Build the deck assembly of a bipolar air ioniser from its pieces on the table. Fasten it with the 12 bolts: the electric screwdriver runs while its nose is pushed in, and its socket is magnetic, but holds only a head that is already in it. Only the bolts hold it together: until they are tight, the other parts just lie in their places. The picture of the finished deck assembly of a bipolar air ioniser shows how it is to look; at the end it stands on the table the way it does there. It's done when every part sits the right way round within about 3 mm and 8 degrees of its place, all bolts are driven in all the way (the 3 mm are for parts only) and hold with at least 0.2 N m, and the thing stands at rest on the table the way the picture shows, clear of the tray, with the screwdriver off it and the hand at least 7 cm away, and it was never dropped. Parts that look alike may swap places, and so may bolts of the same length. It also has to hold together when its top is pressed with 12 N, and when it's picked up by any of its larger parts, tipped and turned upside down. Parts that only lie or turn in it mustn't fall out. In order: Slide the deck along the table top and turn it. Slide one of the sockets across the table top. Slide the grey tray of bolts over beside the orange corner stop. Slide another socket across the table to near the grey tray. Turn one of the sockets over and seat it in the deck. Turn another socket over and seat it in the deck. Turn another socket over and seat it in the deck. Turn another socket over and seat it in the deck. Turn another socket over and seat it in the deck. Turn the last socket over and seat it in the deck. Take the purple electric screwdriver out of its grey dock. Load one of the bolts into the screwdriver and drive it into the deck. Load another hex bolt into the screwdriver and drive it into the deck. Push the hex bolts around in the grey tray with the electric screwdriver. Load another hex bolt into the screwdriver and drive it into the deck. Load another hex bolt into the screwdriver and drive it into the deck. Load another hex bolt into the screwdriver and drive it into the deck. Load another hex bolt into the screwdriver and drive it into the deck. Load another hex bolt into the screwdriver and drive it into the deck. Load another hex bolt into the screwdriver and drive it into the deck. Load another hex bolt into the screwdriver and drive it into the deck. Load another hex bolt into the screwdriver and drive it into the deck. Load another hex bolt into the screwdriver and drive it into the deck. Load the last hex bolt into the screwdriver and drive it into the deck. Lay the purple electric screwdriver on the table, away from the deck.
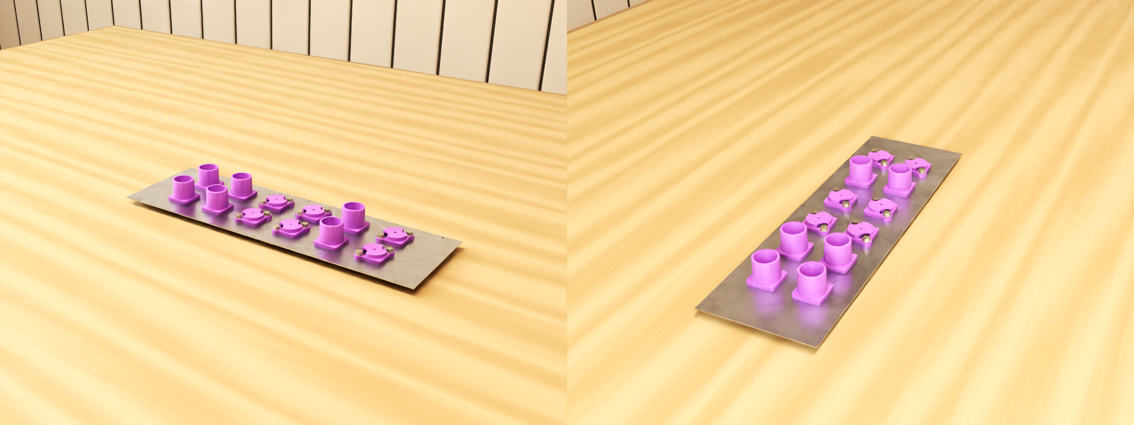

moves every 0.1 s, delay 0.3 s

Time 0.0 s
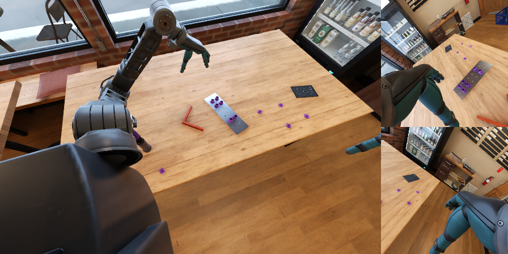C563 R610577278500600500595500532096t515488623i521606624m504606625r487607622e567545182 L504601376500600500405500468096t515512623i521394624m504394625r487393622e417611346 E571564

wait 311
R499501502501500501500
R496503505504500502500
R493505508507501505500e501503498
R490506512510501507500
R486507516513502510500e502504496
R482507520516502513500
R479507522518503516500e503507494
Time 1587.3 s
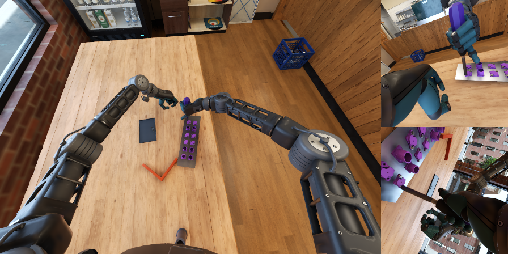C566 R487642347434532568430505429000t566595579i521530572m505527564r488529563e585587268 L470662352511597476409500458003t517466606i518439608m507457574r490460566e406607274 E507566

R501500501
hold
hold
R499500500
hold
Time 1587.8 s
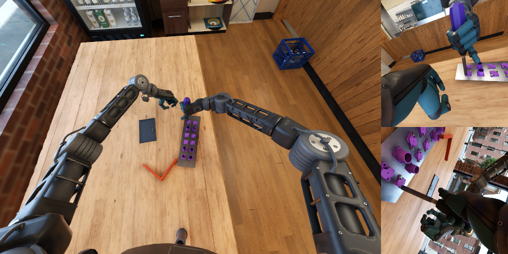C566 R487642347434532568430505429000t566595579i521530572m505527564r488529563e585588268 L470662352511597476409500458003t517466606i518439608m507457574r490460566e406607274 E507566

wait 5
R500502500
R500503500
R500504500
R500505500
R500505500
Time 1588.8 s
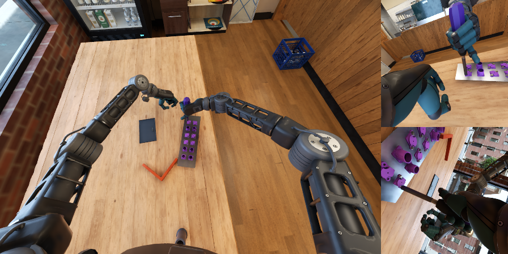C566 R487642347434533568430505429000t566595579i521530572m505527564r488529563e585587268 L470661352511597476409500458003t517466606i518439608m507457574r490460566e406607274 E507566

R500505500
hold
hold
R500504499
hold
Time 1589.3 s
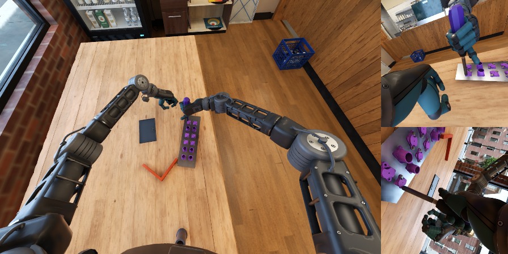C566 R488645353434533567430505429000t566595579i521530572m505527564r488529563e586590274 L472663358511597476409500458003t517466606i518439608m507457574r490460566e408609279 E507566

hold
hold
hold
R500505499
hold
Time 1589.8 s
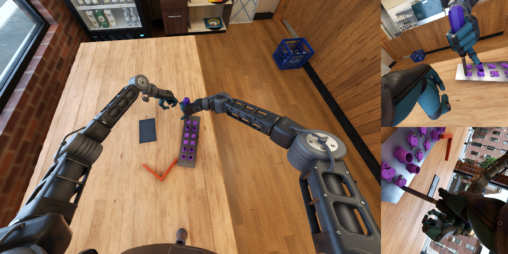C566 R488645353434534567430505429000t566595579i521530572m505527564r488529563e586590274 L472663358511597476409500458003t517466606i518439608m507457574r490460566e408609279 E507566

hold
hold
R501504500
hold
hold
